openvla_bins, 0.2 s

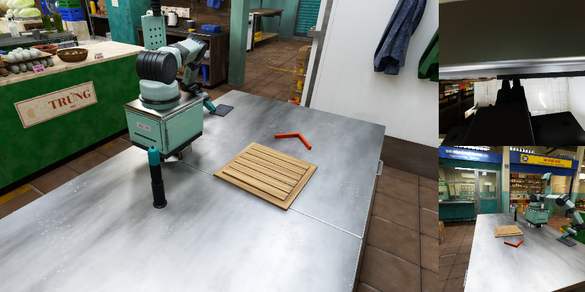R -35 -212 1518, 69 70 -19, 54 -33 77, 6. Camera 649, 2 -85 -53

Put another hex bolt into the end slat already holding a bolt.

128 120 123 131 129 131 0
